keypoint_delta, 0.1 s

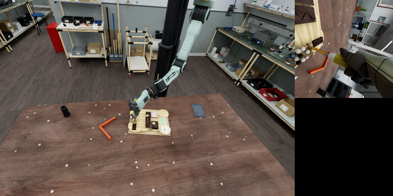R -81 652 614, -91 38 13, -11 8 -99, 0, tips 80 114 95, 28 40 85, 7 38 70, -16 37 60. Base. Camera 1592, 6 68 73, 100 -9 0

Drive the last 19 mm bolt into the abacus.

R501502499500501501500501501t498500501i500500497m500504499r500505498 B500500500
